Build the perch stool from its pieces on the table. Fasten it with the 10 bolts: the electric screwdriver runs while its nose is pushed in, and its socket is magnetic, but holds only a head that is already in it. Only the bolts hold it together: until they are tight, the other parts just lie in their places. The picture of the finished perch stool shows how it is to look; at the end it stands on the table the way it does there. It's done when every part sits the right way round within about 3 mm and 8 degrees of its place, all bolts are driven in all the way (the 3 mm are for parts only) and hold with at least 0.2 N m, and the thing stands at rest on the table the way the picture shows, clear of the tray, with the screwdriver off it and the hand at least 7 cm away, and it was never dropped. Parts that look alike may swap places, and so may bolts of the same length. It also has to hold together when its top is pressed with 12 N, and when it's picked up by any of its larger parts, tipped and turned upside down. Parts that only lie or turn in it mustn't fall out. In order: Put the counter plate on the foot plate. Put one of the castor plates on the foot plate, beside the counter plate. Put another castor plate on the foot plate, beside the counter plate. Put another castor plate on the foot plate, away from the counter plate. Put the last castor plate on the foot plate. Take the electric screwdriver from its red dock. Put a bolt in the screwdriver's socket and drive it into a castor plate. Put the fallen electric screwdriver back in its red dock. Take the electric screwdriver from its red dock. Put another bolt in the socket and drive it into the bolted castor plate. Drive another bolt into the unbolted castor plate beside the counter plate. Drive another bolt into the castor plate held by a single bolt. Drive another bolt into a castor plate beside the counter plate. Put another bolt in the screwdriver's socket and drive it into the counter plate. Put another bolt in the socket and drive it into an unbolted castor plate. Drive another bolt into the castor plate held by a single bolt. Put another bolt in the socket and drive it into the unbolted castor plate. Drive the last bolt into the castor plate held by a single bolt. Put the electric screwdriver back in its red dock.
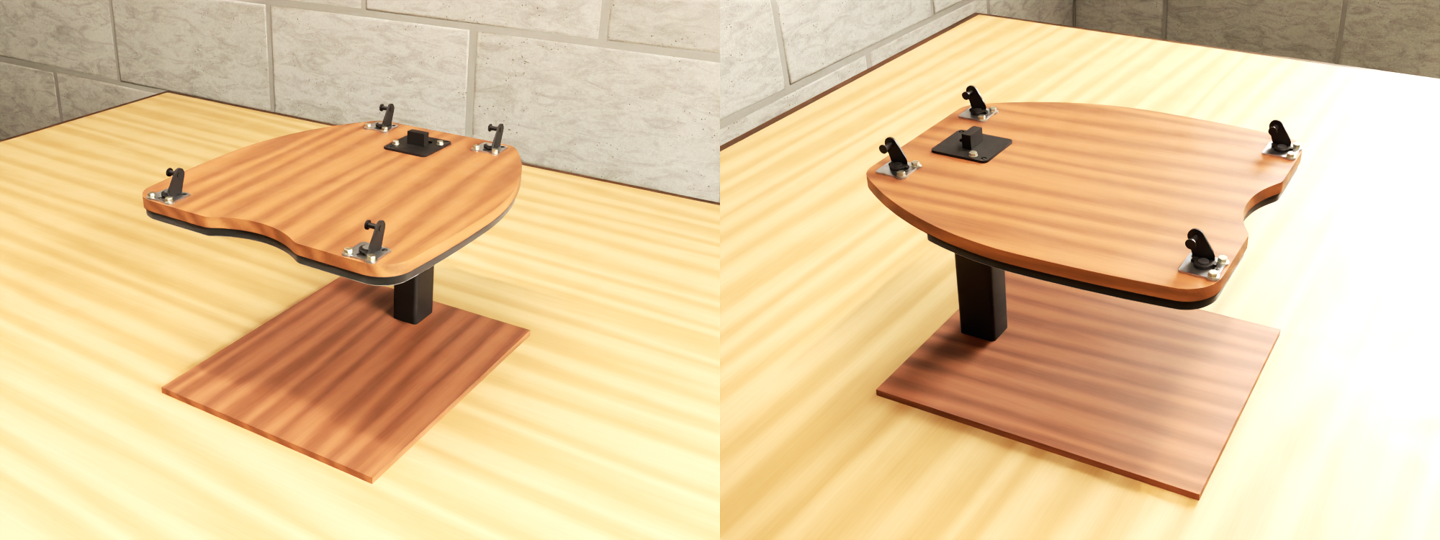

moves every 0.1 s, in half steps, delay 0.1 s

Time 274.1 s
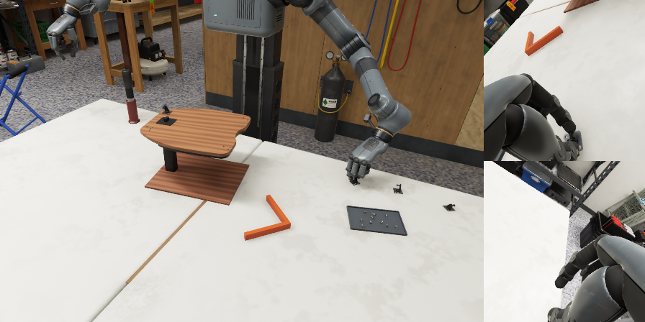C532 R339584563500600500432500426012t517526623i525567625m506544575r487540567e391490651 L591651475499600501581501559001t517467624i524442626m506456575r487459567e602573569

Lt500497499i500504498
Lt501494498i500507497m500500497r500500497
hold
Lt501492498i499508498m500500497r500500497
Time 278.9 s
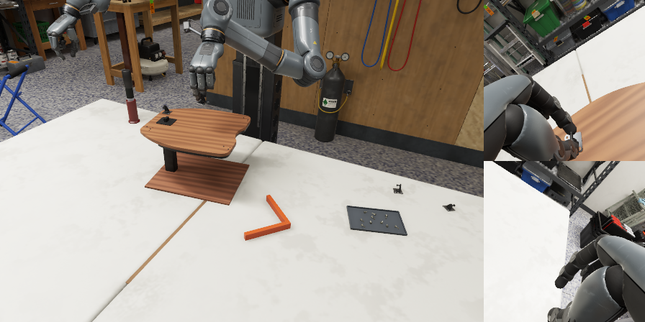C532 R339584563500600500432500426012t517526623i525567625m506544575r487540567e391490651 L464583473499600500521500598000t517467623i524444625m506455565r487458558e544579519

L408532507500486502500
L413532503500486500500
L421528502500486500500
L431522504500488502500e445474491
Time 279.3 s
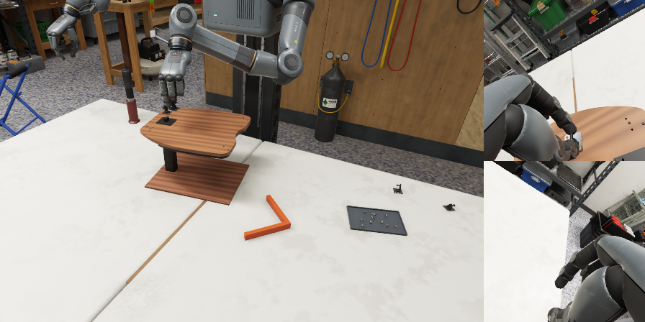C532 R339584563500600500432500426012t517526623i525567625m506544575r487540567e391490651 L444590474500600500510500599000t517466623i524444625m506455565r487458558e526576520

L443516501500488502500e462466479
L460512499500490502500e472468480
L474508499500494502500e482476486
L488504499
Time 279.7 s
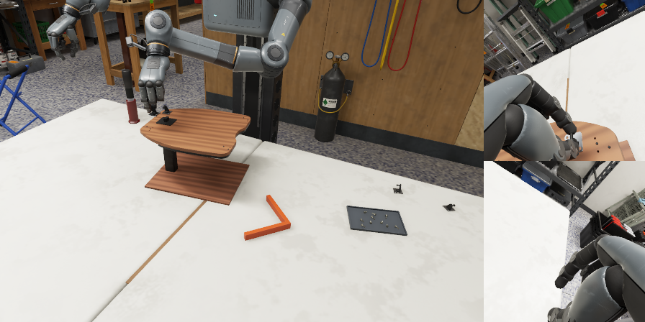C532 R339584563500600500432500426012t517526623i525567625m506544575r487540567e391490651 L433594474500600500502500600000t517466623i524444625m506455565r487458558e519569516

hold
hold
hold
hold
hold
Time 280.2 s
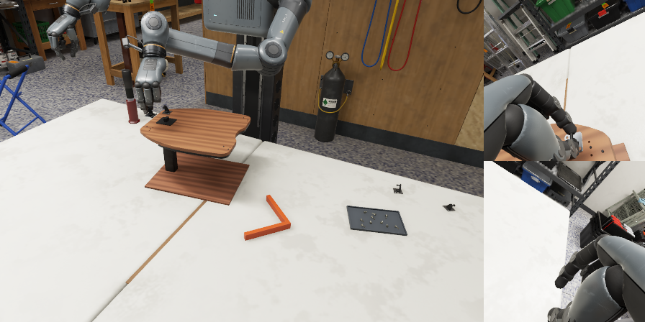C532 R339584563500600500432500426012t517526623i525567625m506544575r487540567e391490651 L432594474499600500501500600000t517466623i524444625m506455565r487458558e519569516

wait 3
L500502502
L489510505500498498500e495490493
L479518509e487480488
L477522509e487478490
L479526507500498500500e487482492
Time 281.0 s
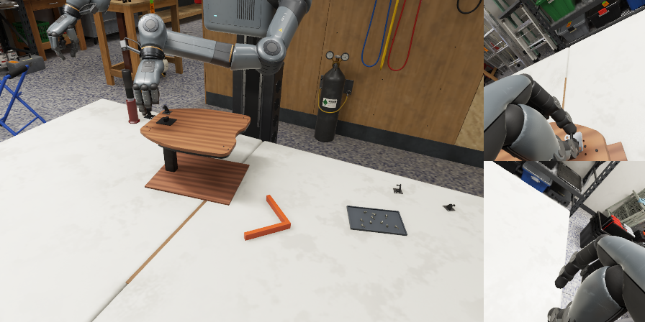C532 R339584563500600500432500426012t517526623i525567625m506544575r487540567e391490651 L429597475500600500500500600000t517466623i524444625m506455565r487458558e517566514

L490524503500498500500
L500518496
L505512495500500498500
L504508497
